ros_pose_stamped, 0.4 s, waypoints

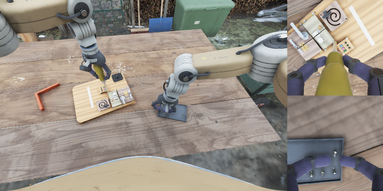R 370 -95 17, 3 12 -99, 24 96 12, 13, tips 0 -15 130, 0 14 131. L 483 202 154, -2 1 -100, 19 98 1, 21, tips 0 19 145, 0 -19 146. Base. Head 0 57. Camera 93 0 595, 54 0 -84, 0 -100 0
right_pose: {position: {x: 0.3703, y: -0.0947, z: 0.0171}, orientation: {x: 0.122, y: 0.991, z: 0.059, w: 0.007}}
right_gripper: {position: 0.0126}
right_thumb: {thumb_x: 0.0000, thumb_y: -0.0147, thumb_z: 0.1299}
right_index: {index_x: 0.0000, index_y: 0.0145, index_z: 0.1308}
left_pose: {position: {x: 0.4830, y: 0.2022, z: 0.1538}, orientation: {x: -0.093, y: -0.996, z: -0.006, w: 0.013}}
left_gripper: {position: 0.0213}
left_thumb: {thumb_x: 0.0000, thumb_y: 0.0187, thumb_z: 0.1452}
left_index: {index_x: 0.0000, index_y: -0.0192, index_z: 0.1456}
base: {forward: 0.0000, left: 0.0000, turn_left: 0.000}
head: {pan: -0.001, tilt: 0.994}

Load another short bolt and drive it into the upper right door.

right_pose: {position: {x: 0.3702, y: -0.0947, z: 0.0171}, orientation: {x: 0.122, y: 0.991, z: 0.059, w: 0.007}}
right_thumb: {thumb_x: 0.0000, thumb_y: -0.0152, thumb_z: 0.1300}
right_index: {index_x: 0.0000, index_y: 0.0143, index_z: 0.1307}
left_pose: {position: {x: 0.4841, y: 0.2010, z: 0.1534}, orientation: {x: -0.093, y: -0.996, z: -0.006, w: 0.013}}
left_gripper: {position: 0.0065}
left_thumb: {thumb_x: 0.0000, thumb_y: -0.0104, thumb_z: 0.1310}
left_index: {index_x: 0.0000, index_y: 0.0237, index_z: 0.1196}
base: {forward: 0.0000, left: -0.0002, turn_left: 0.000}
